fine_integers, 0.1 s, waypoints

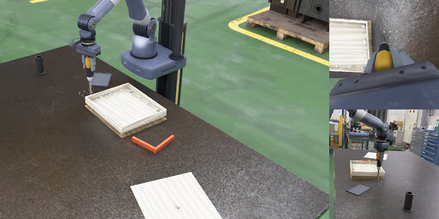R 541 151 170, 0 0 -100, 29 -96 0, 36. Base. Camera 1514 1648 1062, -60 -59 -54, -73 68 5
54122,15115,17024,31052,4579,-3,3579,0,0,0

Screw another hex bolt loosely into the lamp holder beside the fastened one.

54067,15129,16864,31048,4535,0,0,-1,-75,-1
